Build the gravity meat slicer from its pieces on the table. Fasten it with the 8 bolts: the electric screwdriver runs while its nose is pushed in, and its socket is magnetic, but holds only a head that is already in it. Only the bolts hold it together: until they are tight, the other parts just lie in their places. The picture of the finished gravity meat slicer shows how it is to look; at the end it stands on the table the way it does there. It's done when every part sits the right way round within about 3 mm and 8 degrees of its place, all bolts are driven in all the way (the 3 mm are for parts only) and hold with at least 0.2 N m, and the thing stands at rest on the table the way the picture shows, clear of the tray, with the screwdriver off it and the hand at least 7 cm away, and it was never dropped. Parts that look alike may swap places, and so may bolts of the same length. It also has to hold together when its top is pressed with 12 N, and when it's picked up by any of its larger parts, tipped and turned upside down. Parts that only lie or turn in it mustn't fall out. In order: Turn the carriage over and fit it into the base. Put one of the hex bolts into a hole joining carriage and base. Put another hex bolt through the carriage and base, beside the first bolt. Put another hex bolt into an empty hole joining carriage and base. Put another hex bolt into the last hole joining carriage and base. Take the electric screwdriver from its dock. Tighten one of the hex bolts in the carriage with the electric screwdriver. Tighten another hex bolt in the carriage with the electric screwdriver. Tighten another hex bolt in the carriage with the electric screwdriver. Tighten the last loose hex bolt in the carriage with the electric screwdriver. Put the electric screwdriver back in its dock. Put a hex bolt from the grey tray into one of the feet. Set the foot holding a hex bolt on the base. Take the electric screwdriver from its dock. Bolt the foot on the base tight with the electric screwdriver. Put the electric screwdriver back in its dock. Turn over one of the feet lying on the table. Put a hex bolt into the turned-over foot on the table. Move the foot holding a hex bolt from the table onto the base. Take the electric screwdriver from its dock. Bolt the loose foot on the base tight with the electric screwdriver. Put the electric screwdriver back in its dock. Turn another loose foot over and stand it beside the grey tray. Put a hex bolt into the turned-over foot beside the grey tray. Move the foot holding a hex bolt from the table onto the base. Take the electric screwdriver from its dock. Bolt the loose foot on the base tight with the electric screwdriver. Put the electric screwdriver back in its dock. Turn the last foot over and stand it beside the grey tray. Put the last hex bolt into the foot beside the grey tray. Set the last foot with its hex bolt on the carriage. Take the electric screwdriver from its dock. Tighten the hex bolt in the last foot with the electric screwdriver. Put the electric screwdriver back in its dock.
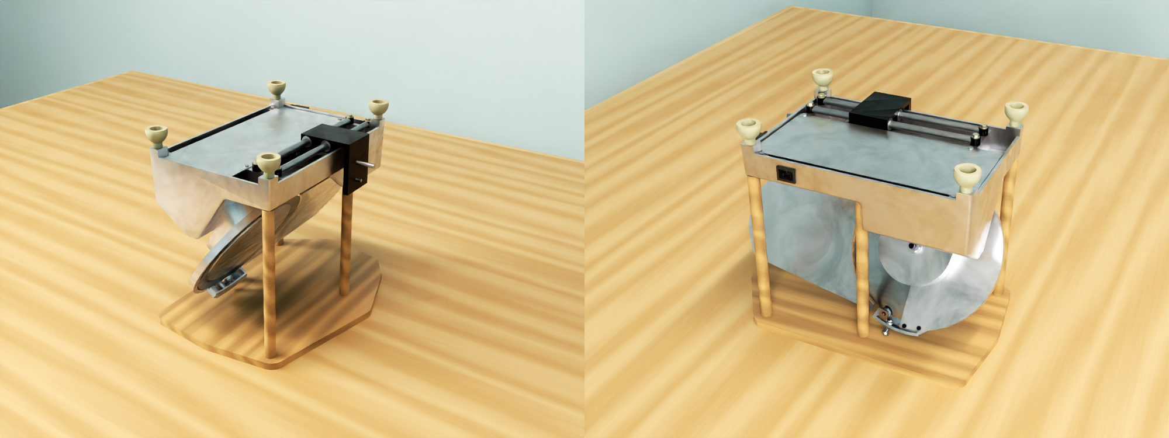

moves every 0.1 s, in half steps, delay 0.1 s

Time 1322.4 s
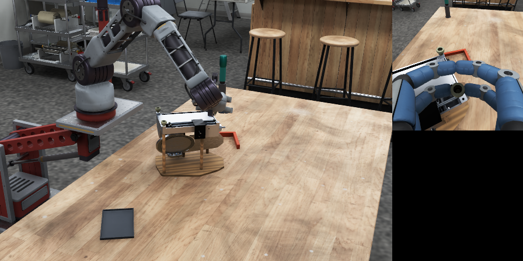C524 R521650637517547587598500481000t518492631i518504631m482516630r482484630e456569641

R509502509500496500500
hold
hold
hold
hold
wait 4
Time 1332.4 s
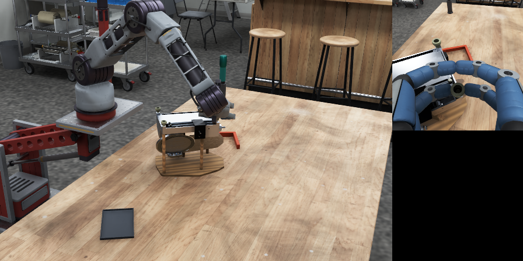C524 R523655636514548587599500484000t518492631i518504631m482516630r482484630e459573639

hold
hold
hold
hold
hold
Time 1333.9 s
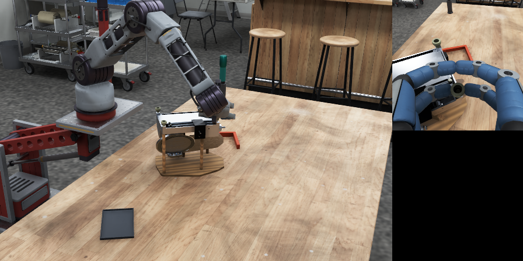C524 R523655636514548587599500484000t518492631i518504631m482516630r482484630e459573639

R500504500
R500506500
R500508500
R500508500
R500508500
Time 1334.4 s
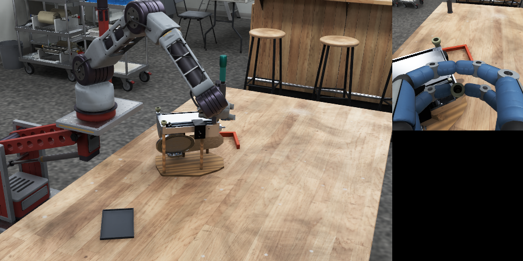C524 R523656636514548587599500484000t518492631i518504631m482516630r482484630e460574639

R500506500
hold
hold
hold
hold
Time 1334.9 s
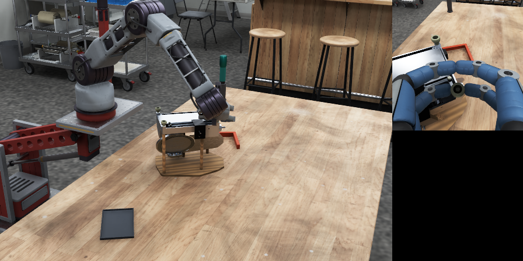C524 R523658636514548587599500484000t518492631i518504631m482516630r482484630e460574639

hold
hold
hold
hold
hold
hold
hold
R500502500
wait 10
Rr500504498
Rt500499499i500501499m500499499r500502499
Rt500491500i500511500m500503500r500497500
Rt500487502i500517500m500506501r500495501
Rt500488500i500516500r500494500
Rt500493500m500504500r500496500
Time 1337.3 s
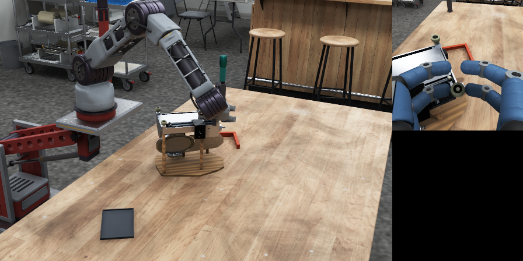C524 R523658636514548587599500484017t518482631i518515631m482519631r482481631e460575638

Rm500502500
hold
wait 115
R500496500
R500492500
R500484500
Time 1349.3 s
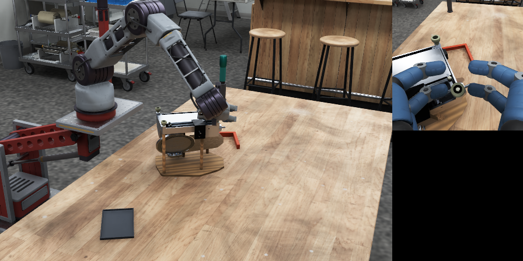C524 R523657636514548587599500484028t518478631i518522630m482522631r482478630e460574639

R500478500
R500472502
R501470510500498500500t500498500i500502500m500502500r500498500
R504472524500494500500t500495500i500506500m500506500r500495500
R505476541498490500500t500492500i500509500m500509500r500491500
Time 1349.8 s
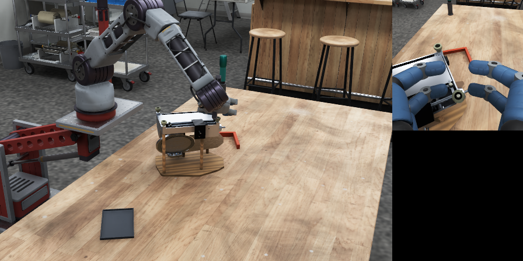C524 R523651638513548587599500486032t518476631i518524630m482524631r482476630e459571641

R507482559498484500500t500490503i500511503m500511503r500489503
R508488575498480500500t500489508i500512508m500512508r500488508
R513494589496476500500t500489512i500512512m500508510r500488512
R512496599496474500500t500490512i500510512m500511512r500490512
R514498601494474500500t500490508i500509508m500511509r500490508
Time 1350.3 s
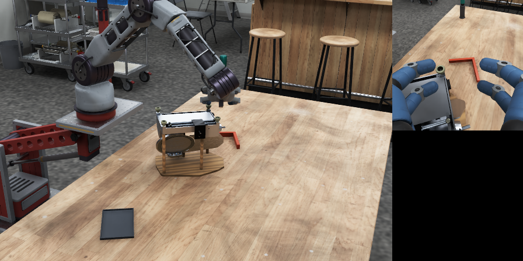C524 R525648658497551586600499503066t518459643i518542642m482540641r482458642e463566653

R510496601494474500500t500490504i500510505m500512506r500490505
R510494603492474499500t500489501i500511502m500511502r500489502
R510494605492474499500t500490500i500511501m500510500r500490501
R510492605492474499500t500492500r500493500
R510494603492474497500
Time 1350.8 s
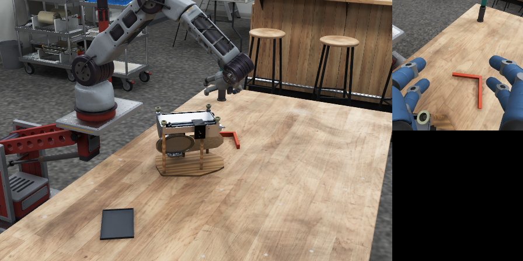C524 R526647681480556581597500524094t518445647i518555647m482555647r482445647e467562665

R510494603490474497500m500502500
R510494603490474495500
R512496601488474495500
R512496601489474493500
R512494603489474493500
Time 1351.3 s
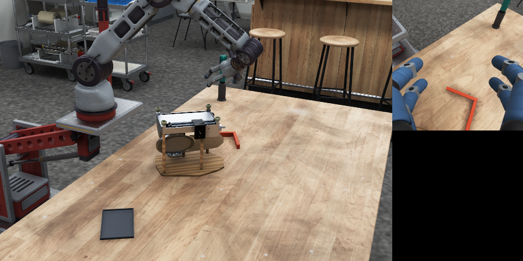C524 R529646710464564567588500548100t518442647i518558647m482558646r482442647e471559685

R510494605489474493500
R508496605487474491500
R506498603487476489500
R508498603487476489500
R510496605487474489500
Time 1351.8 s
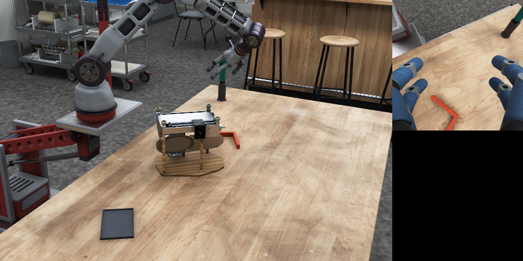C524 R530645735456574550575500566100t518442647i518558647m482558646r482442647e472558702

R512496605487474487500
R512496605487474485500
R512496605487474483500
R510498607487474483500
R508496605487476481500
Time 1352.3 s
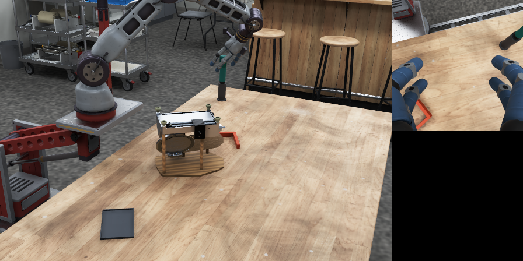C524 R533644762457585530557500582100t518442647i518558647m482558646r482442647e473561720

R508496605489476481500
R508496603490474479500
R506500601490474477500
R502496602490474475500
R502496602490474475500
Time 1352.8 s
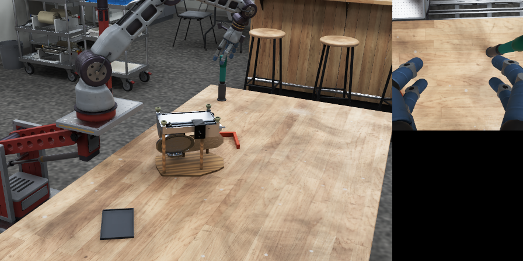C524 R534644785467593515540500592100t518442647i518558647m482558646r482442647e472565734

R504496603492474473500
R504496601492476473500
R504498599494476471500
R505500593494476473500
R506498579496480476500
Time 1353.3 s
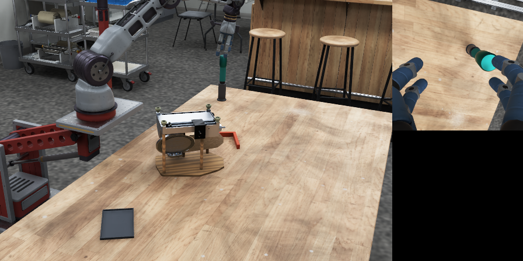C524 R536643810487599502518500598100t518442647i518558647m482558646r482442647e469571751

R507500563497484482500
R505498542499490486500
R502502526501494492500
R499500512
hold
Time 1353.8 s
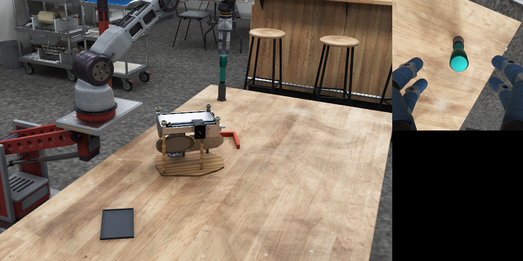C524 R537643822500600500508500600100t518442647i518558647m482558646r482442647e466576760

R500500500500500500500
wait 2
Rt500498500i500502500m500502500r500498500
Rt500493501i500507501m500507501r500493501
Rt500491501i500513500m500512500r500487500
Rt500487500i500514500m500513500r500486500
hold
Rt500494499
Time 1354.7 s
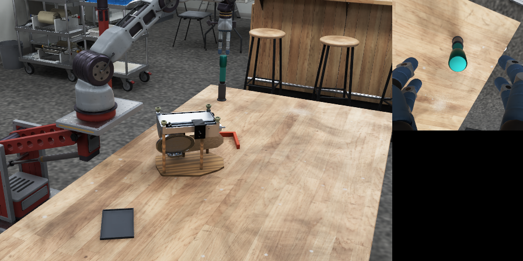C524 R537643822500600500508500600126t518430647i518572647m482572647r482428647e466576760

Rm500501500
hold
hold
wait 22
R500504500
R500510500t500503500i500498500m500498500r500502500
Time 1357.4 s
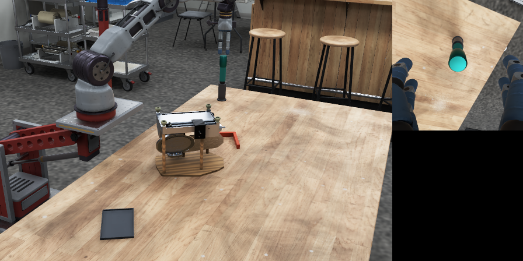C524 R537643822500600500508500600126t518426647i518574647m482574647r482426647e466576760

R500522500t500506500i500494500m500494500r500506500
R500532500t500509500i500491500m500491500r500509500
R500546500t500510500i500490500m500490500r500510500
R500556500t500510500i500490500m500490500r500510500
R500564500t500507500i500490500m500489500r500510500
